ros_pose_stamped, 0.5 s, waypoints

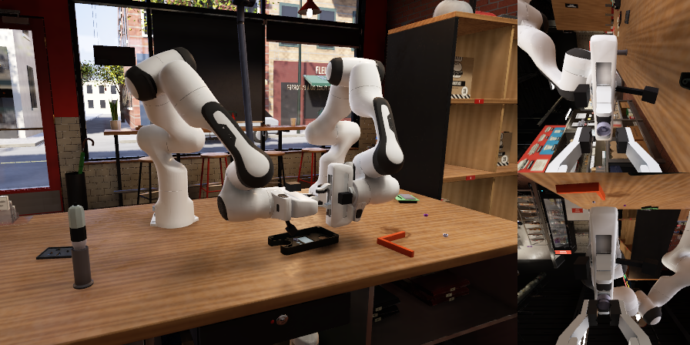R 519 -13 180, -1 100 0, -100 -1 0, 12. L 519 16 180, 0 -100 0, 0 0 -100, 26. Camera 1410 -542 451, -91 36 -18, 37 93 0
right_pose: {position: {x: 0.5189, y: -0.0134, z: 0.1797}, orientation: {x: -0.501, y: 0.498, z: 0.501, w: 0.499}}
right_gripper: {position: 0.0124}
left_pose: {position: {x: 0.5186, y: 0.0164, z: 0.1798}, orientation: {x: -0.001, y: -0.707, z: 0.707, w: 0.000}}
left_gripper: {position: 0.0263}

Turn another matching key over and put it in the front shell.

right_gripper: {position: 0.0085}
left_pose: {position: {x: 0.5189, y: 0.0120, z: 0.1800}, orientation: {x: -0.001, y: -0.707, z: 0.707, w: -0.001}}
